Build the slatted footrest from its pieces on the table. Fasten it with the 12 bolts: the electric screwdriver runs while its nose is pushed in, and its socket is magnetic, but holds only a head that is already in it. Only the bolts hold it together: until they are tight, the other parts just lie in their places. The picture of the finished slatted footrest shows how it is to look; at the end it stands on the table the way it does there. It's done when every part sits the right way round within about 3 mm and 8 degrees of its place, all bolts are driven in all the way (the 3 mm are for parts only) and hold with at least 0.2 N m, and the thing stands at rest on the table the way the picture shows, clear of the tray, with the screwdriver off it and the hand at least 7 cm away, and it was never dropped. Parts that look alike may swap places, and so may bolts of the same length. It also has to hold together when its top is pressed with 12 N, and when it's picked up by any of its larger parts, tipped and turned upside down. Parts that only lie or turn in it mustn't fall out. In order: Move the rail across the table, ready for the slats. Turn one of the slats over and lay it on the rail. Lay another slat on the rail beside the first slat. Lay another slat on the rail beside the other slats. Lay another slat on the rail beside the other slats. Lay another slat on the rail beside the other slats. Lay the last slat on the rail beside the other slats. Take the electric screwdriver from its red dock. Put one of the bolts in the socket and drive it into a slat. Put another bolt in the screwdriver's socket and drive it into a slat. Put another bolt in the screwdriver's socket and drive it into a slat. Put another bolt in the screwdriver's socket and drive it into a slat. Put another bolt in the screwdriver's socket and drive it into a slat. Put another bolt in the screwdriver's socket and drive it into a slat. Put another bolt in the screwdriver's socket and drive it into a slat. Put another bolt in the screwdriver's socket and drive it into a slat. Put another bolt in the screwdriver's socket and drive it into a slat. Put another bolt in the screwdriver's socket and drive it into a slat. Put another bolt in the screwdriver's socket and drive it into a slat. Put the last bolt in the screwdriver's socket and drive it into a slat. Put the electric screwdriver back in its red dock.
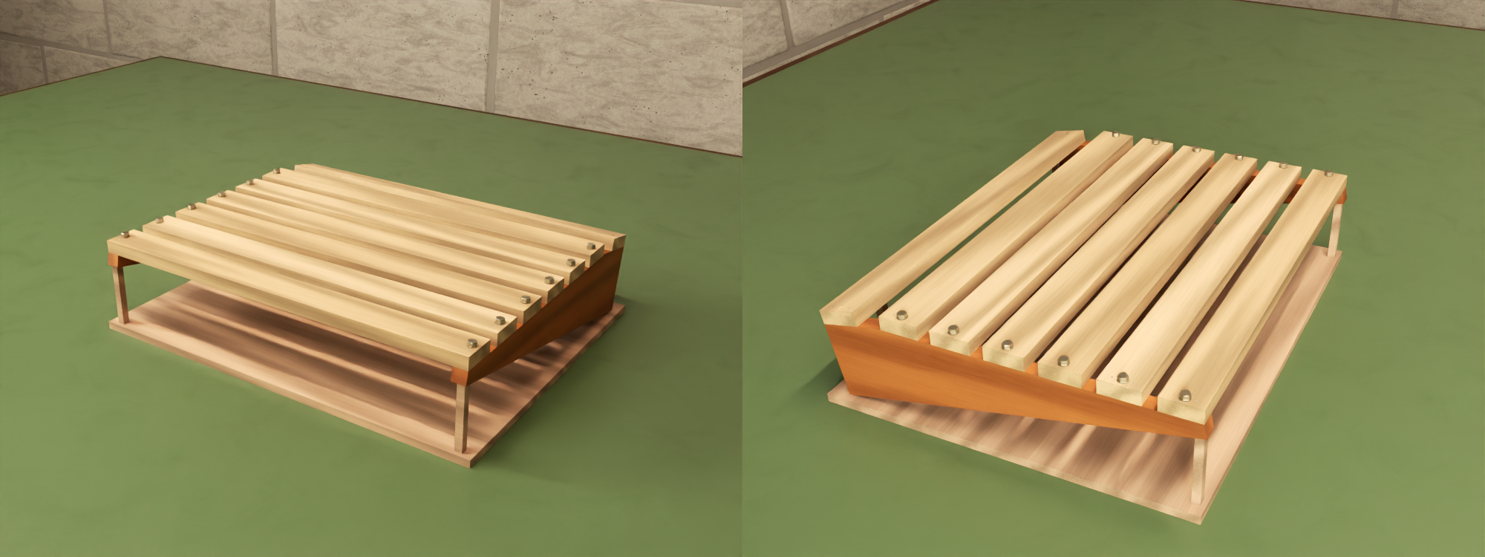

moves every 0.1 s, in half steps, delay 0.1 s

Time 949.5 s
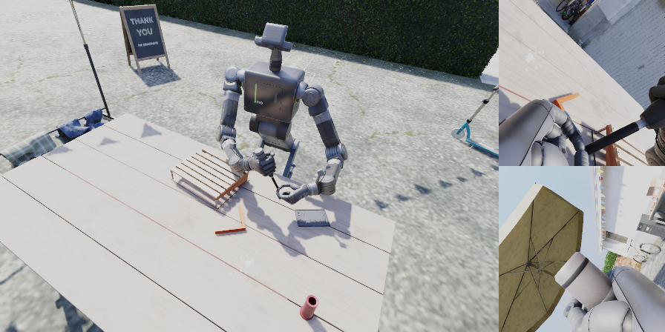C541 R536660452587450504497487401000t536563603i520535572m505535574r491529569l480528568e476701548 L538707451413514547544481588000t518459606i519446607m506455562r490457556l478458551e624705522

Le485510502
hold
hold
hold
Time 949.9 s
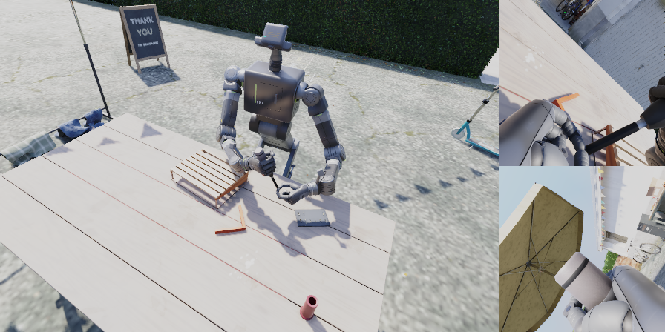C541 R536660452587450504497487401000t536563603i520535572m505535574r491529569l480528568e476701548 L538707451413514547544481588000t517459606i519446607m506455562r490457556l478458551e622706522

hold
hold
hold
L500494502
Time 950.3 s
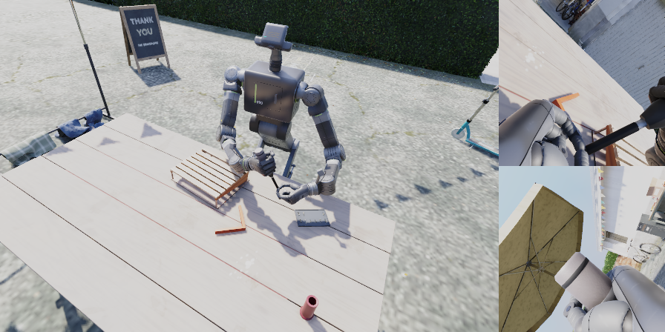C541 R536660452587450504497487401000t536563603i520535572m505535574r491529569l480528568e476701548 L538707451413514547544481588000t518459606i519446607m506455562r490457556l478458551e622706522

L501498502
L503500503
L503500503
L503500503t503487492
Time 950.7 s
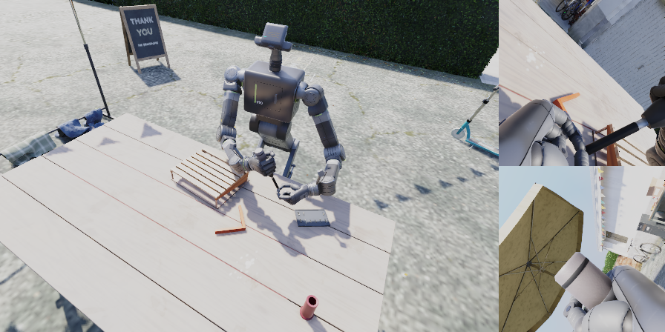C541 R536660452587450504497487401000t536563603i520535572m505535574r491529569l480528568e476701548 L539708451413514547545481588000t518459606i519446607m506455562r490457556l478458551e622706523

L501500502t501494497i501507496
Lt500501500i500501500
Li500499500
Lt500502500i500498500
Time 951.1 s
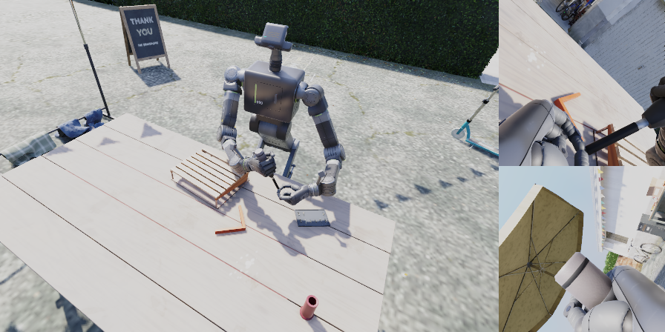C541 R536661452586449504497488401000t536563603i520535572m505535574r491529569l480528568e477701548 L539708451413513547544481588000t517459606i519446607m506455562r490457556l478458551e622707523

Rl498511480 Lt500503500i500497500
Lt500504500i500496500
Lt500506500i499493500m500501505r500500503l500501501
Li499493500m500502507r500501504l501502505
Lm500502508r500502507l500501504
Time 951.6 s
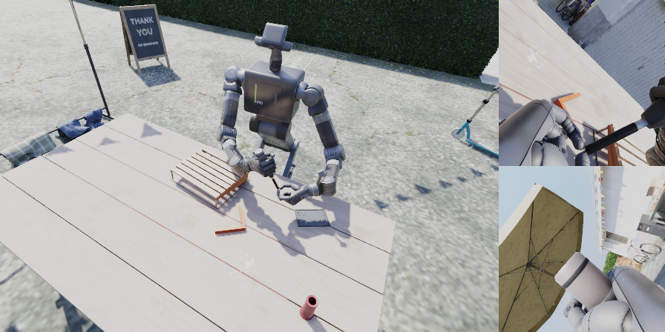C541 R536661452586450504497488401000t536563603i520535572m505535574r491529569l479528568e477701549 L539708451413513547544481588001t517465606i519440607m506456565r490457557l478459552e622706523

Li499499501m500500506l501502504
L501500502i500501501m500499505r500500503l500501504
L504500501r500500502l501501504
L511500497r500500502
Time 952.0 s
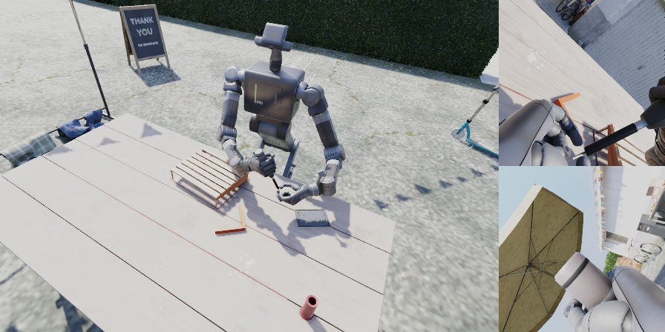C541 R536661452586449504497488401000t536563603i520535572m505535574r491529569l479528568e477701549 L539708451413514547544481588004t517467606i518438608m506457573r490459563l478461557e623706523

L521500491r500501503
R495496505r499513481l499512480 L517498488499500496500r500501501
R490496508499498504500e478496499 L505498489499500489500r500501501
R473496516498494510500e449488498 L476494498498502483500
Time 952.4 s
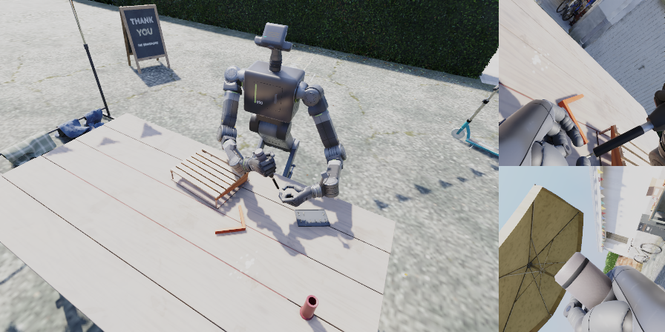C541 R536661452586449504497488401000t536563603i520535572m505535574r491529569l479528568e476701549 L543709449413515547544481588004t517467606i518438608m506456574r490460566l479461559e624705521

R455496524496490516500e424482499 L442494508496502474500
R432496532495486519500 L413492517496502468500
R418500541494482525500 L395492523495502464500
R408498547493478529500 L385492525493502461500
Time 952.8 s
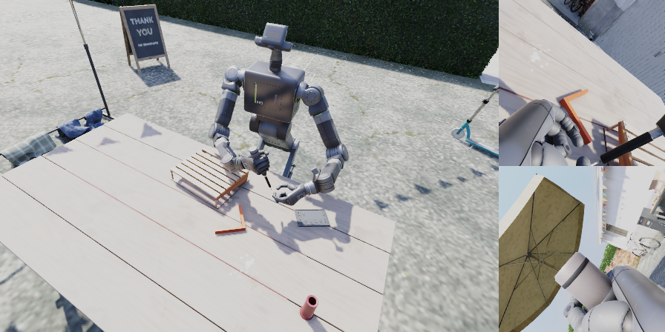C541 R528662456589456510504486401000t536563603i520535572m505535574r491529569l480528568e464699549 L533709450417529548542476587004t517467606i518438608m506456574r490460566l479461559e623702516

R403500548492478531500 L383494524493502461500
R403502548492478531500 L391494522495500464500
R408504547493480529500e447472514 L406494520496500468500
R424508541494482525500 L430494517496500476500
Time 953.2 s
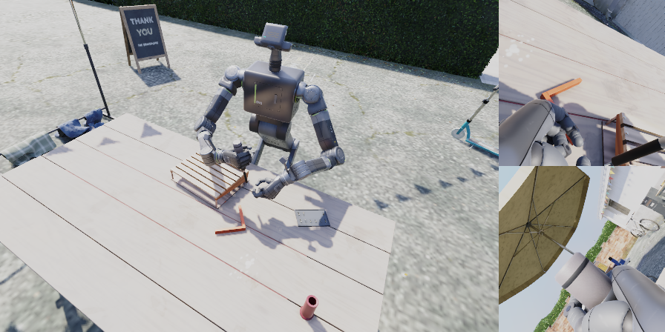C541 R507664467594478526523485404000t536563603i520535572m505535574r491529569l480528568e443691554 L509710454430553547535468588004t517467606i518438608m506456574r490460566l479461559e608698502

R443516531495486519500 L451494515496502483500
R464522522495490513500 L472496512499500489500
R481526512496494507500 L488498505
R494522507
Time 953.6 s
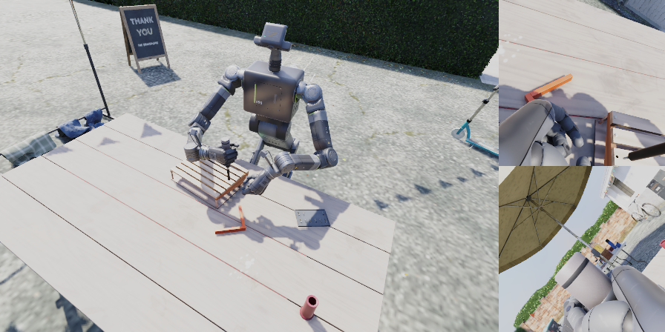C541 R497667472594488533532485406000t536563603i520535572m505535573r491529569l480528568e440689555 L501709456436561547532466588004t517467606i518438608m506456574r490460566l479461559e602697499

R501514504
R501506502
hold
hold
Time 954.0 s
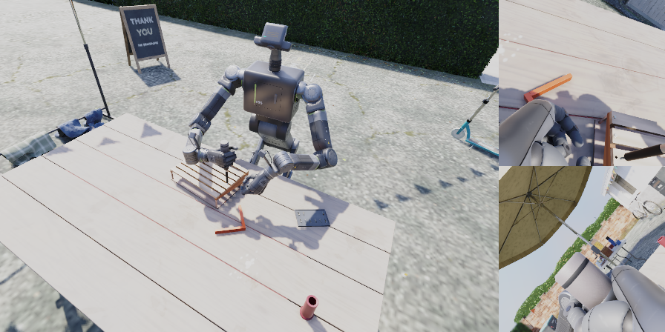C541 R496671473593489535533485407000t536563603i520535572m505535573r491529569l480528568e441690555 L500710456436561547532466588004t517467606i518438608m506456574r490460566l479461559e602697499

hold
hold
hold
hold
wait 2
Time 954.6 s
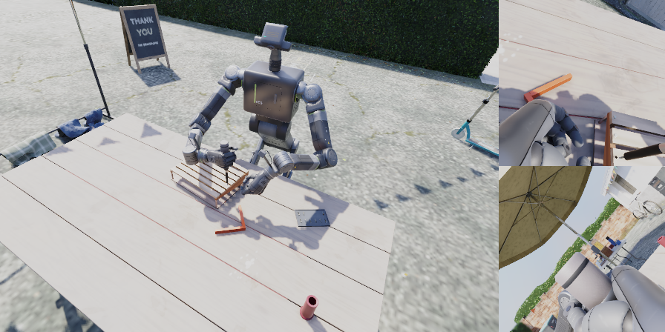C541 R496671473593489535533485407000t536563603i520535572m505535573r491529569l480528568e441690555 L500710456436561547532466588004t517467606i518438608m506456574r490460566l479461559e602697499

L500496502
hold
hold
Rr498513481
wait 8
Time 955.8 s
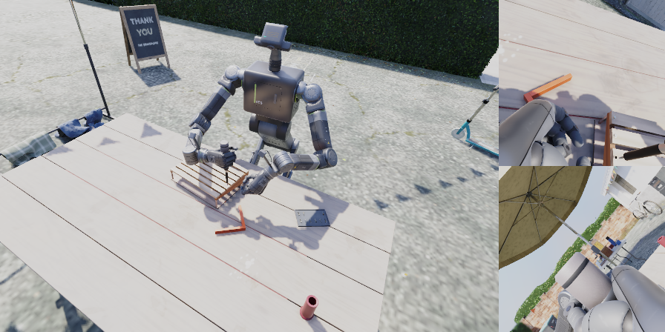C541 R496671473593489535533485407000t536563603i520535572m505535573r491529569l479528568e441690555 L500709456436561547532466588004t517467606i518438608m506456574r490460566l479461559e602697499

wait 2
R501498502
R502502500
R500504498
R500504498
R500502500
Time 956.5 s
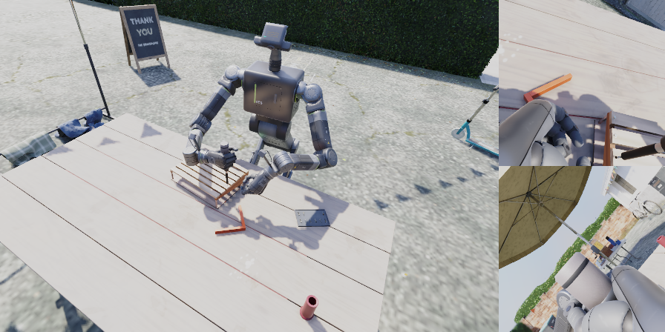C541 R496673472593489535533485407000t536563603i520535572m505535573r491529569l479528568e441690555 L500709456436561547532466588004t517467606i518438608m506456574r490460566l479461559e602697499

Rl498511481
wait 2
Rr499514481
Rl499512481
R500500502
R499502504
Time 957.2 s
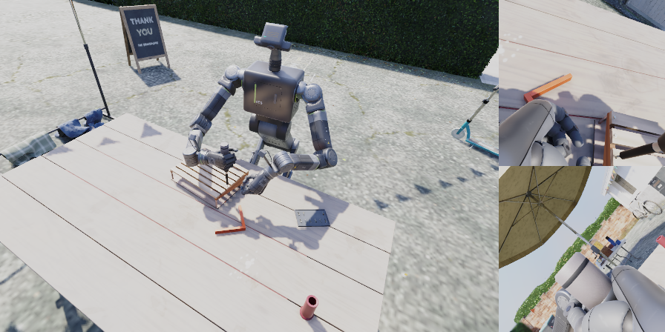C541 R496673472593489535533485407000t536563603i520535572m505535573r492529569l479528568e442690555 L500709456436561547532466588004t517467606i518438608m506456574r490460566l479461559e602697499

R501504504
hold
R501500502
hold
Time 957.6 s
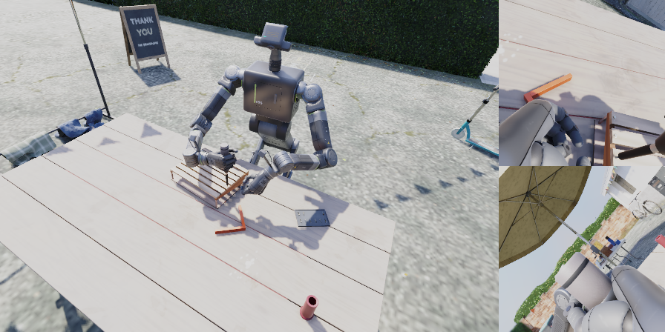C541 R496674472593489535533485407000t536563603i520535572m505535573r492529569l479528568e442691555 L500709456436561547532466588004t517467606i518438608m506456574r490460566l479461559e602697499

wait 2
Rl499511480
hold
R500500502r498514481
R500504502
R501506502
R501506502
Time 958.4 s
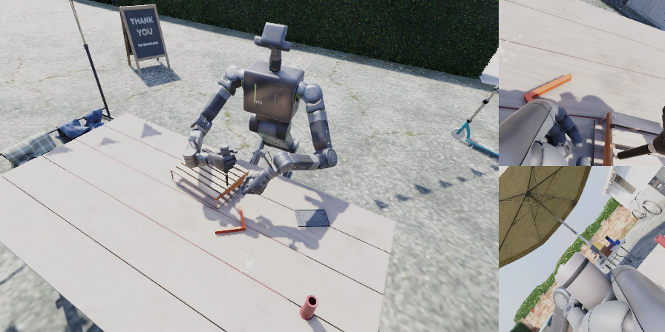C541 R496675472593489535533485407000t536563603i520535572m505535573r491529569l479528568e442691555 L500709456436561547532466588004t517467606i518438608m506456574r490460566l479461559e602697499

R501508504
R501510504t498510493
R503510503
hold
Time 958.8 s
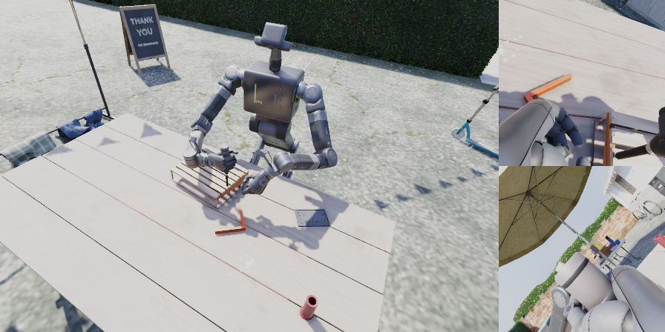C541 R497676472593490535533484407000t536563603i520535572m505535573r491529569l480528568e443691555 L501709457436561547532466588004t517467606i518438608m506456574r490460566l479461559e602697499

hold
Ri501511483
R500504502t498510494
hold
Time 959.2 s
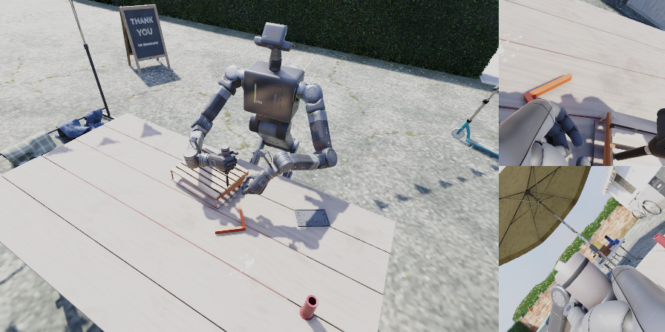C541 R497677472593490535533485407000t536564602i519535572m505535573r491529569l480528568e443691555 L500709456436561547532466588004t517467606i518438608m506456574r490460566l479461559e601697499

R499504504r498514482
hold
R501506502
hold
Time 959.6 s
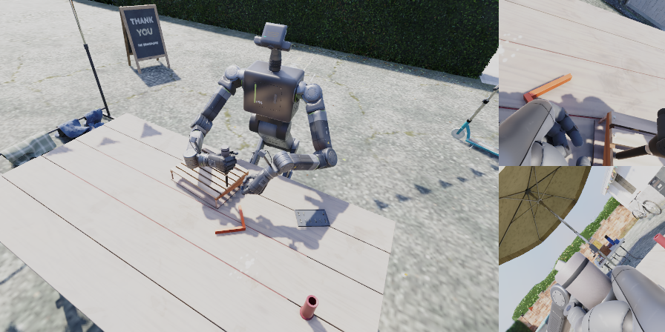C541 R497677472593491535533485407000t536564602i519535572m505535573r491529569l480528568e443691555 L500709456436561547532466588004t517467606i518438608m506456574r490460566l479461559e601697499

hold
R500504502
hold
Ri502511483
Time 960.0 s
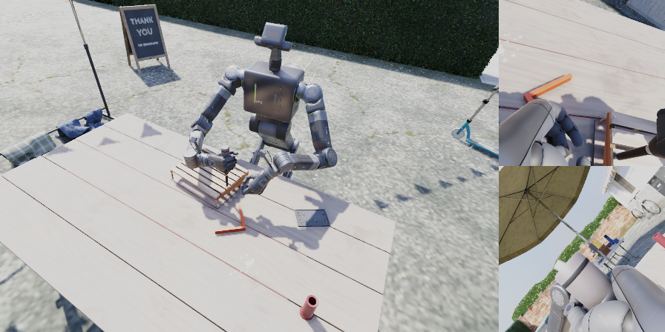C541 R497677472593491535533485407000t536564602i519535572m505535573r491529569l480528568e443691555 L500709456436561547532466588004t517467606i518438608m506456574r490460566l479461559e601697499

hold
R500506502
hold
Rl499512481
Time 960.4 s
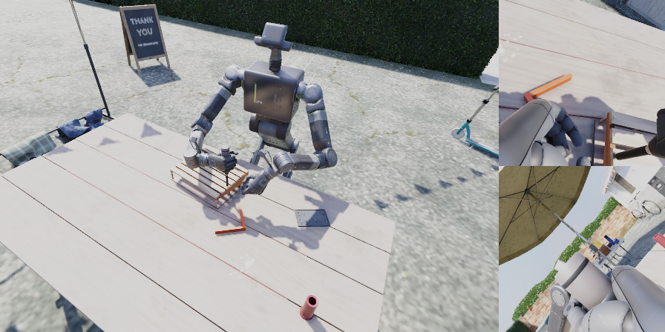C541 R497677472593491535533485407000t536564602i519535572m505535574r491529569l480528568e443691555 L500709456436561547532466588004t517467606i518438608m506456574r490460566l479461559e601697499

Re582552492
hold
R498510501
hold
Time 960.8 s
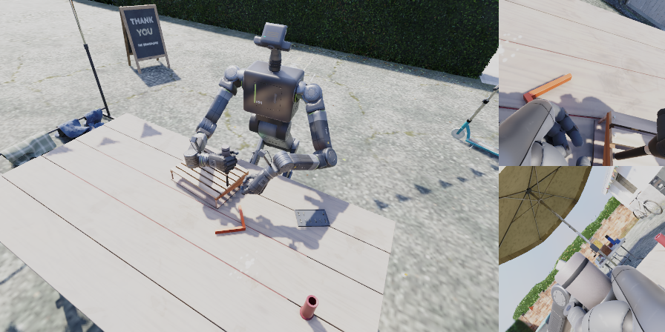C541 R497677472593491535533485407000t536564602i519535572m505535573r491529569l480528568e452697554 L500709456436561547532466588004t517467606i518438608m506456574r490460566l479461559e601697499

R499506504 L500498502
R499506504
R499508504
Rl498511481
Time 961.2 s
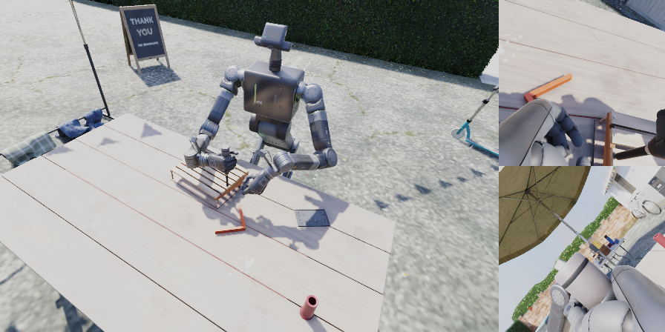C541 R497677472593491535533485407000t536564602i519535572m506534573r491529569l480528568e453697554 L500709456436561547532466588004t517467606i518438608m506456574r490460566l479461559e601697499

Rr499514482
hold
R500508502
Rt497510494
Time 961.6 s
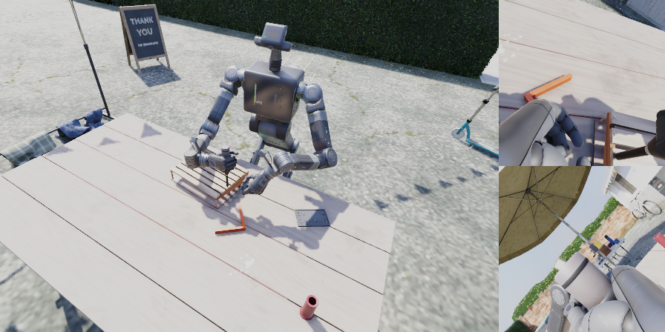C541 R497678473593491535533484407000t536564602i519535572m506534573r492529569l479528568e453698554 L501709456436561547532466588004t517467606i518438608m506456574r490460566l479461559e602697499

Rl499511481
R500508502
hold
hold
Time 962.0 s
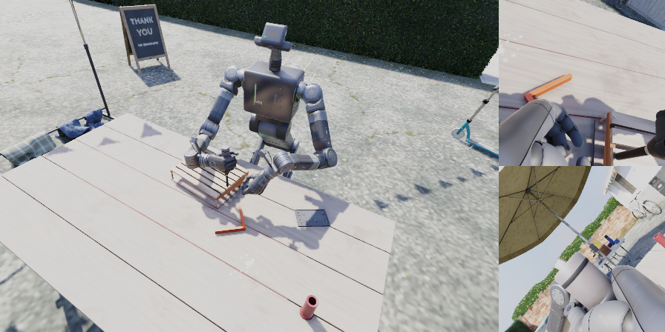C541 R497678473593491535533484407000t536564603i519535572m506534573r492529569l479528568e453698554 L501709456436561547532466588004t517467606i518438608m506456574r490460566l479461559e602697499

R500508502i502510482
Rl499511480
hold
R500508502t498510494
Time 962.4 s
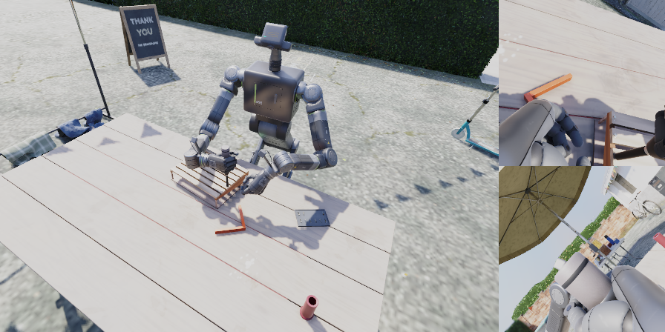C541 R497678473593491535533484407000t536564603i520535572m506534573r492529569l480528568e453698554 L500709456436561547532466588004t517467606i518438608m506456574r490460566l479461559e601697499

hold
Rr498514482
R500508502
hold
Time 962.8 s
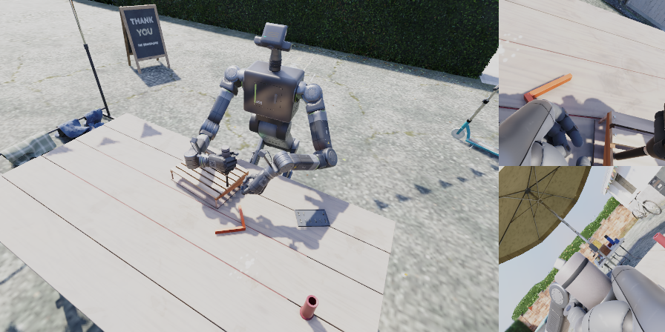C541 R497678473593491535533484407000t536564603i520535572m506534573r492529569l480528568e453698554 L500709456436561547532466588004t517467606i518438608m506456574r490460566l479461559e601697499

hold
R500508502
hold
hold
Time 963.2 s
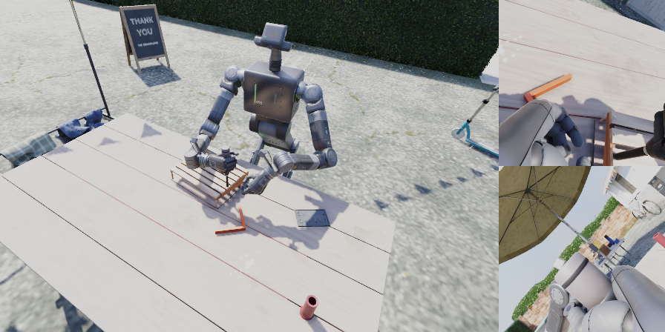C541 R497678473593491535533484407000t536564603i520535572m506534573r491529569l480528568e453698554 L500709456436561547532466588004t517467606i518438608m506456574r490460566l479461559e601697499

R500508502
hold
Rm499507478
R498508501
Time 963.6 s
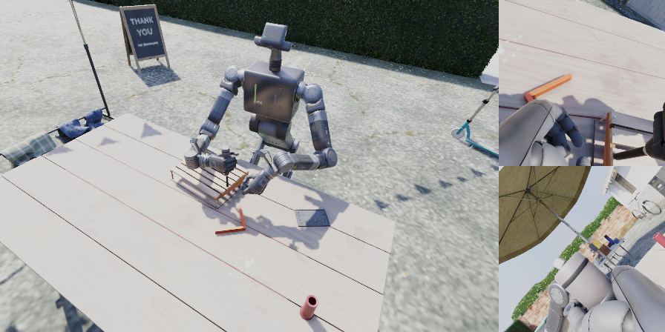C541 R497679473593491535533484407000t536564603i520535572m506534573r491529569l480528568e453698554 L500709456436561547532466588004t517467606i518438608m506456574r490460566l479461559e601697499

hold
hold
R500508502
hold
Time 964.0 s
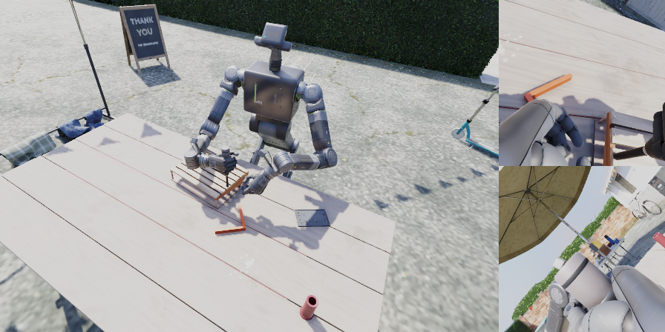C541 R497679473593491535533484407000t536564603i520535572m505534573r491529569l479528568e453698554 L501709456436561547532466588004t517467606i518438608m506456574r490460566l479461559e601697499

hold
R500508502m500507478
hold
hold
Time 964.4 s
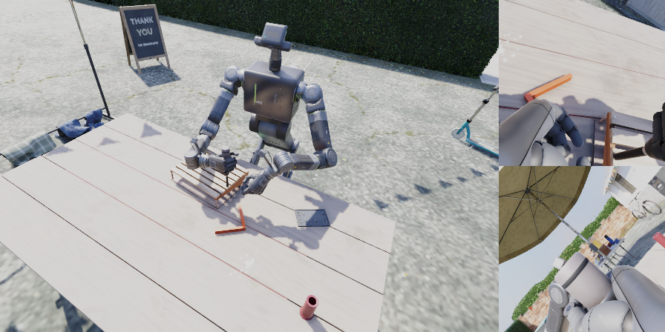C541 R497679473593491535533484407000t536564603i520535572m505534573r491529569l479528568e453698554 L500709456436561547532466588004t517467606i518438608m506456574r490460566l479461559e601697499

hold
hold
Re582524486
hold
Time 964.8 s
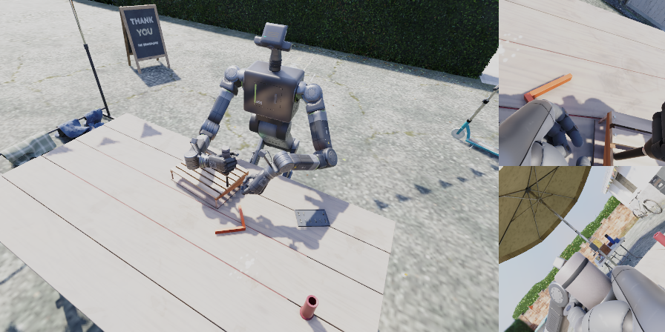C541 R497679473593491535534485407000t536564603i520535572m505534573r491529569l480528568e457699553 L500709456436561547532466588004t517467606i518438608m506456574r490460566l479461559e601697499

hold
R499508504
hold
hold
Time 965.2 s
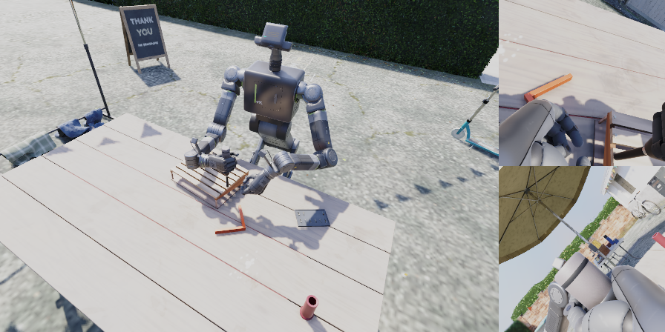C541 R497679473593491535533484407000t536564603i520535572m505534573r491529569l479528568e463700552 L501709456436561547532466588004t517467606i518438608m506456574r490460566l479461559e601697499

hold
R500508502502500499500
hold
hold
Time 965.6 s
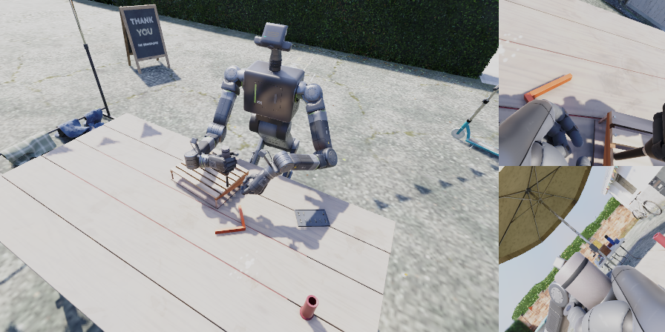C541 R497679473593491535533484407000t536564603i520535572m505534573r491529569l479528568e463700552 L501709456436561547532466588004t517467606i518438608m506456574r490460566l479461559e601697499

Rm500507478
hold
Re511504499
hold
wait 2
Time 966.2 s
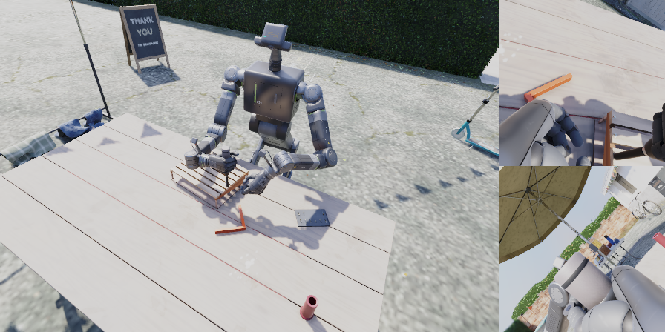C541 R497679473593491535533484407000t536564603i520535572m505534573r491529569l479528568e464701551 L501709456436561547532466588004t517467606i518438608m506456574r490460566l479461559e601697499

hold
Ri503510483
Lt500502501i499499500
R498504501 L507494498
R498500501e493500504 L518486494i500499499
R494494492510500494500e484494500 L536478486t500501500
R486490480519500490500i502510483 L553470478498502500500
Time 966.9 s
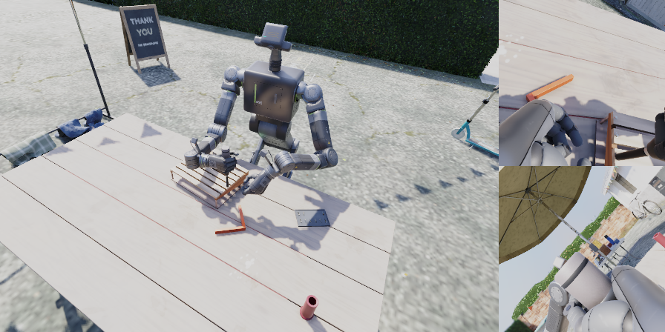C541 R497679473593491535533484407000t536564603i520535572m505534573r491529569l480528568e464701552 L502709456436561547532466588006t517468607i518437608m506456574r490460566l479461559e603696498

R480492466528500486500 L571470470495504497500
R476494455533500484500 L582474467489510493500
R475498451537502483500 L587492472482516489500
R476500449539502483500e489460468 L591510475475522483500
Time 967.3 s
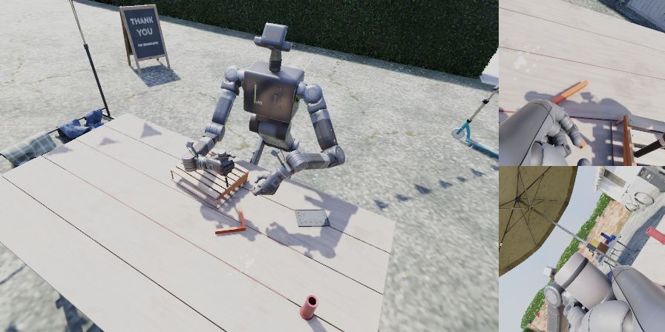C541 R493676465592476532533499406000t536564603i520535572m505534573r491529569l479528568e461694546 L518703449440565546535469589007t517469607i518437607m506456574r490460566l479461559e614690497

R475506451537500483500 L592526480468526480500
R475508452537500483500e486444466 L594532480465528477500
R483506469528500486500 L593536484463528476500
R493500486 L593538484463530476500
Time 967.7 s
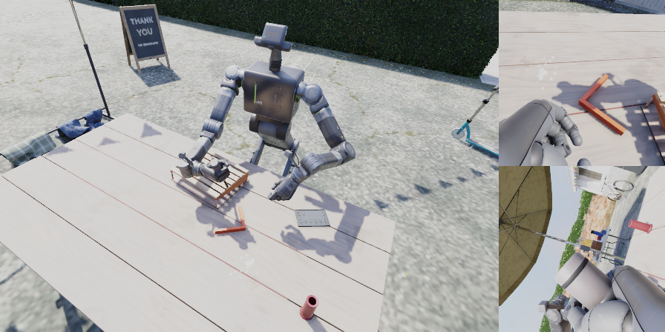C541 R489677455588461525534516407000t536564603i520535572m505534573r491529569l479528568e459686541 L534708444455580541545481587007t517469607i518437607m506456574r490460566l479461559e622687499

R500492500 L593538484463530476500
R503482505e491510510 L593534484463530476500
R500476506 L592536486463530476500
R500476506 L592538486463530474500
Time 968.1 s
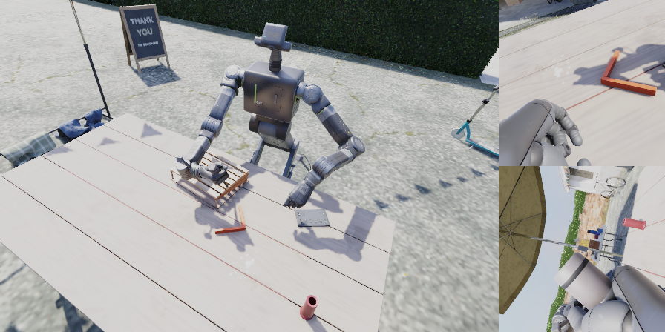C541 R488676453587457523534521408000t536564603i520535572m505534573r491529569l479528568e458685540 L556717439479595523562495578007t517469607i518437607m506456574r490460566l479461559e636681506

R497470503500502500500 L584538486467528477500
R500460502i501510482 L575532488470524480500
R505454505496504499500 L558524492477518486500
R513452514492508498500 L536516495484512490500
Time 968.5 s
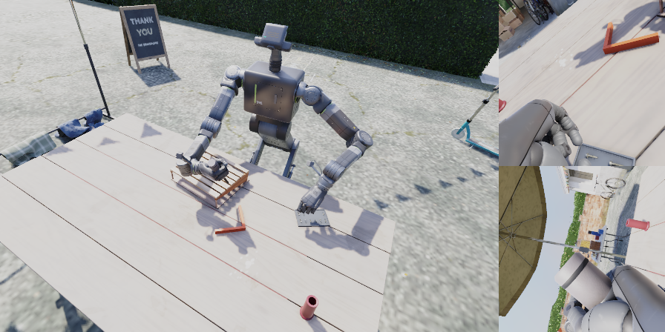C541 R488670453587456522533521408000t536564603i519535572m505534573r491529569l479528568e457687542 L573725436496600503575501566007t517469607i518437607m506456574r490460566l479461559e644676511

R525458523487516495500 L517508498
R537464532481522493500 L506502500497502497500
R548472539478528490500
R551474544474532489500l499511480e549572560
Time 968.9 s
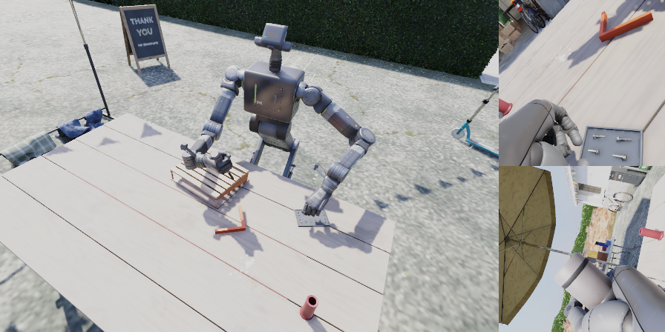C541 R494663457588455516523510403000t536564603i519535572m505534573r491529569l479528568e462699551 L577726435499600498578502562007t517469607i518437607m506456574r490460566l479461559e645676512

R549478543474530489500i502510483e542560556
R544482540478526490500e533544548
R533486531484520492500e524530535
R523490522489514495500
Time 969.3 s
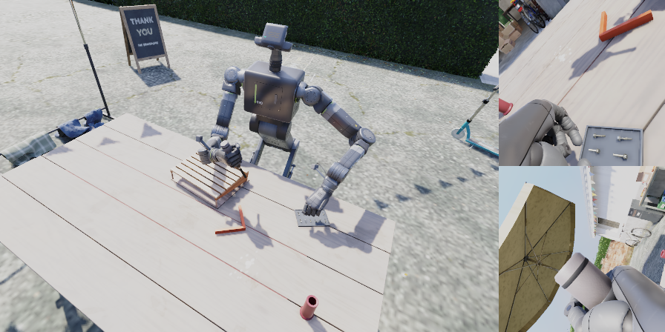C541 R503659464587450506503493400000t536564603i519535572m505534572r491529569l479528568e469709561 L577726435499600498578502563007t517469607i518437607m506456574r490460566l479461559e645676512

R510492511492508498500e508508510
R505496505
hold
hold
